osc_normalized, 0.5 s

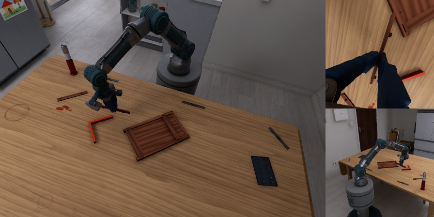R 601 -228 82, -9 16 -98, 100 2 -9, 4. Base. Camera 1112 147 887, -60 -13 -79, -31 95 9

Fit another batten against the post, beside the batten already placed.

[0.014, 0.701, 0.007, 0.003, 0.207, -0.520, 0.99, 0.000, 0.000, 0.000]
